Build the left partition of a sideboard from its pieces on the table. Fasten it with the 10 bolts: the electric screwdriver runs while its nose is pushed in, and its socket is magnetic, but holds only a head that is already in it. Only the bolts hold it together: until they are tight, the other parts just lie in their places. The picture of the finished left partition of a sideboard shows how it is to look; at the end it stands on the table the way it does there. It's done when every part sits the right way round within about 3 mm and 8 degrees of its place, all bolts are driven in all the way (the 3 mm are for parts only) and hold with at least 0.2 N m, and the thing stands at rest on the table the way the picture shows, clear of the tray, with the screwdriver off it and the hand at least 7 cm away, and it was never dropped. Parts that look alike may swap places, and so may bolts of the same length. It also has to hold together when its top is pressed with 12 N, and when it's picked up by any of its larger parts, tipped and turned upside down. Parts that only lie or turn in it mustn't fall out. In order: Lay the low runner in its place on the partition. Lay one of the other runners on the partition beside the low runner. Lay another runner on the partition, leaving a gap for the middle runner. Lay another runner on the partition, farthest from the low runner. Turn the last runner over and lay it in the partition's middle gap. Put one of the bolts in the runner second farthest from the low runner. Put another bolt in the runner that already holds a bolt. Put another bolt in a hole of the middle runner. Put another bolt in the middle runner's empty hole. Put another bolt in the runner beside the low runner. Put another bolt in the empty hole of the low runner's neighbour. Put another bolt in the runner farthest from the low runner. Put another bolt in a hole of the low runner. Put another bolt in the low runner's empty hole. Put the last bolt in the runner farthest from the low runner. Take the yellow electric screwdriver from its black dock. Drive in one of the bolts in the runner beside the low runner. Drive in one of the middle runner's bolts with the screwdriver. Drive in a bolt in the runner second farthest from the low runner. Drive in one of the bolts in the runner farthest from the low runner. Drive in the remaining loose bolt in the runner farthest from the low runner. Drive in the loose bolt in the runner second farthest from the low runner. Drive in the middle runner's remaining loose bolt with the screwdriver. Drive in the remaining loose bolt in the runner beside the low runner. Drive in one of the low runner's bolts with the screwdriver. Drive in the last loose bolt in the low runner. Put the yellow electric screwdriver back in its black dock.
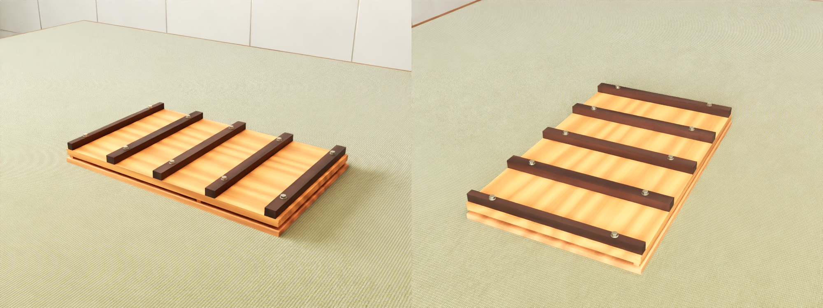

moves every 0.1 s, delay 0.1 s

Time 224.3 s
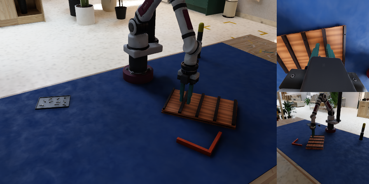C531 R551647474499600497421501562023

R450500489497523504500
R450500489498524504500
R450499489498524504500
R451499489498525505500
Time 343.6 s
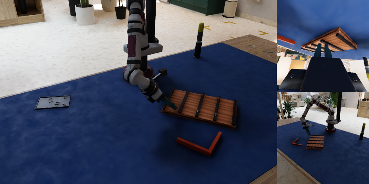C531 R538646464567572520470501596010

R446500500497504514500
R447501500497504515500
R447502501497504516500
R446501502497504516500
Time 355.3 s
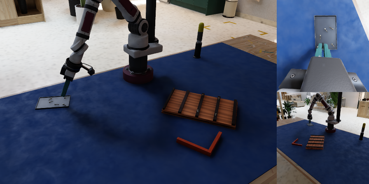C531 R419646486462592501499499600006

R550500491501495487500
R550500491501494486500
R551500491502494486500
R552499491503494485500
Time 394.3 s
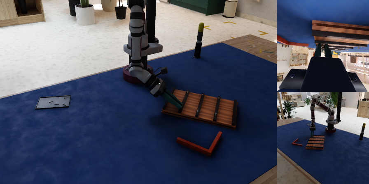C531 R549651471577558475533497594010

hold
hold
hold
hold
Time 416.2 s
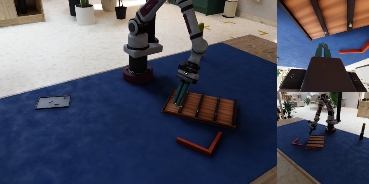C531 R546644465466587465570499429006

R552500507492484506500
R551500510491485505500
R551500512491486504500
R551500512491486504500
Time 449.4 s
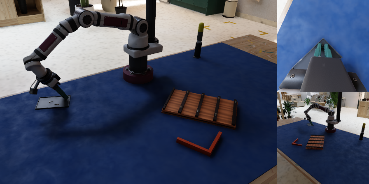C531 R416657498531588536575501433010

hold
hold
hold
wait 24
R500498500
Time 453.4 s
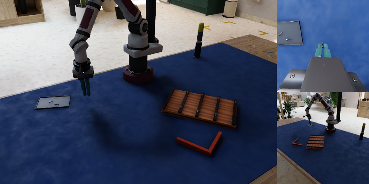C531 R447645484500599511600500506006

R536498485487472495500
R533498486488474494500
R530498487489475493500
R528499488490476492500
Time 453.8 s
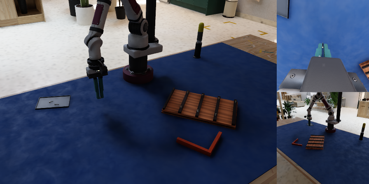C531 R462644478505600493589499545006

R527499489491477492500
R527498490492477492500
R528498491492477491500
R530499491493475489500
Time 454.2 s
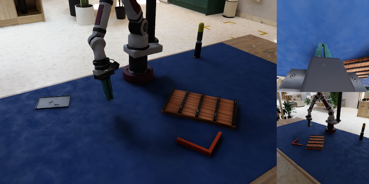C531 R474644473520597485568497573006

R532499492493473488500
R534499493494472486500
R537498493495471485500
R538499495496470485500
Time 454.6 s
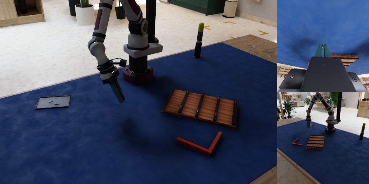C531 R488644470542590489534496594006

R539500497498470484500
R540499500500471484500
R541499503501472485500
R542499505502472485500
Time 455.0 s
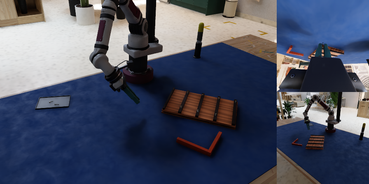C531 R504643469561579511489495599006

R542499508504473486500
R542499510505475488500
R542499511505477489500
R535503510505481491500
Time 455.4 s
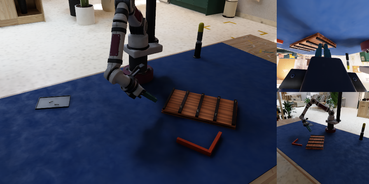C531 R523643473564566540451495587006

R526508507504486493500
R516510504502491495500
R507508501
R501505500
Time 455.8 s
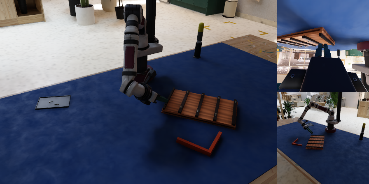C531 R532646476560558555435496576006

R500502500500500500500
hold
hold
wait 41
R499502501
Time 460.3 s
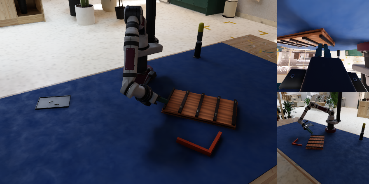C531 R533647476560558555435496576006

R498504502
R498504502
R499503501
R500502500
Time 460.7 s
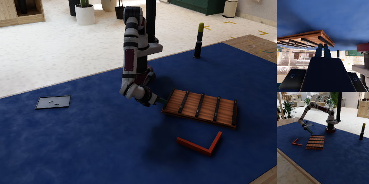C531 R532648476560558555435496576006

R501502500
R501502501
R501502501
R500502500
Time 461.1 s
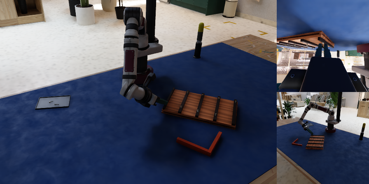C531 R532649477560558555435496576006

R500502500
R500502500
R500502500
R500502500
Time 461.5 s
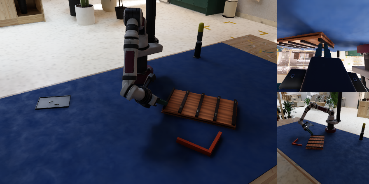C531 R532650477560558555435496576006

hold
hold
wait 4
R500500500500500500514
R500500500500500500504
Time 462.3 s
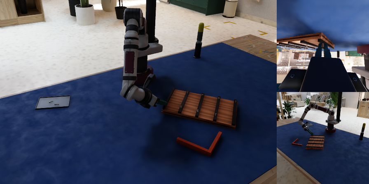C531 R532651477560558555435496576006

hold
hold
hold
hold
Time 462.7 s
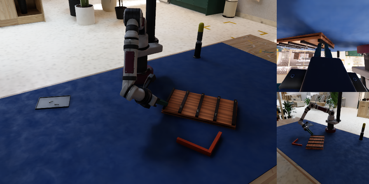C531 R532651477560558555435496576010

hold
hold
hold
hold
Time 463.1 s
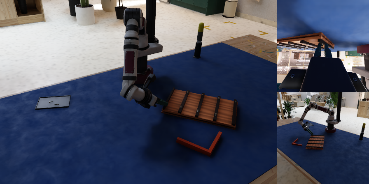C531 R532651477560558555435496576010

hold
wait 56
R499498500
R497493499500501501500
R490490497499504502500
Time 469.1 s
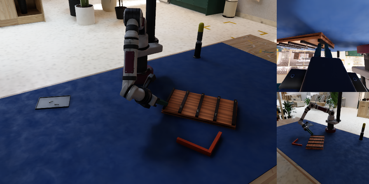C531 R532650477560558555435496576010

R477491493497510504500
R466494491496517506500
R460498489496521507500
R457500489496523509500
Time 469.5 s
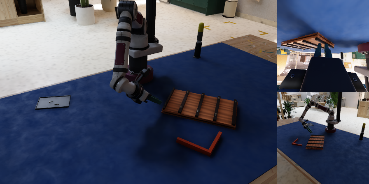C531 R523647474564563543447496585010

R456500491497524510500
R456500494497525511500
R456500497498527513500
R457499500499528513500
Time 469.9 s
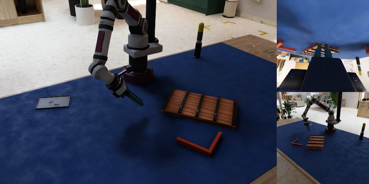C531 R504646470566574515482496598010

R458499503501528513500
R458500506502529513500
R459501507504529513500
R460501508505530513500
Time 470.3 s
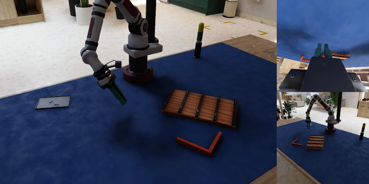C531 R485646471552585489526496597010

R462501510506530513500
R463501511507528512500
R466500511508527510500
R468500511508526509500
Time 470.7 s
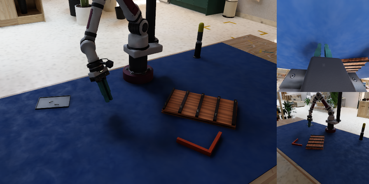C531 R469646476529593479565497576010

R470501510509524508500
R472500509509522506500
R472500508509522506500
R471500508509523505500
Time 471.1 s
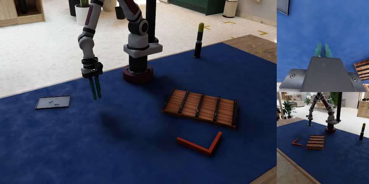C531 R456646480512598483588497547010

R468500508510524504500
R465500508511525504500
R462500507512526503500
R460500507513528502500
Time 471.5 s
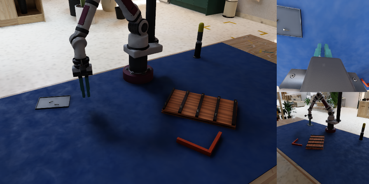C531 R442646484503600495599497513010

R458501506513528501500
R458501506512527500500
R459500505511525499500
R460500504510523498500
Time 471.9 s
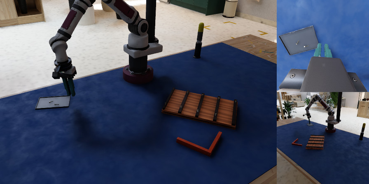C531 R425646486505599512596498472010

R461501504509521497500
R464502504508519497500
R468503503507516498500
R475506502505513498500
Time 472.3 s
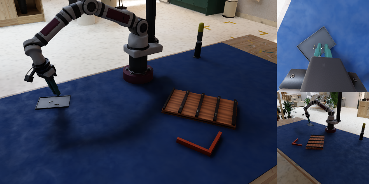C531 R408646488516596522582499443010

R484511502503509499500
R491514501502506499500
R496511500501504499500
R499507499501502500500
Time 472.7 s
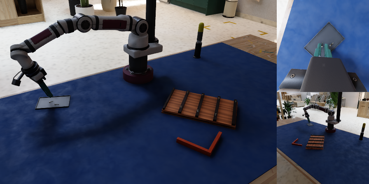C531 R401650489523594525572500431010

hold
hold
hold
hold
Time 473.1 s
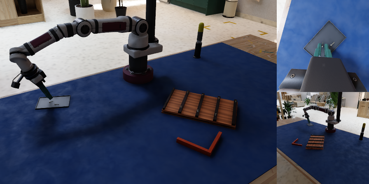C531 R401651489523594525571501430010

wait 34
R500501500
R499504500500501500500
R499508500499501500500
R500511500
R500511500
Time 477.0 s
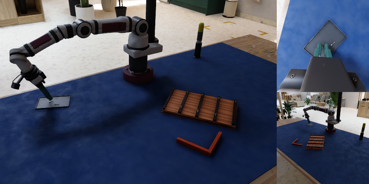C531 R400653489524594524571501429010

R500509500
R500507500
R500504500
hold
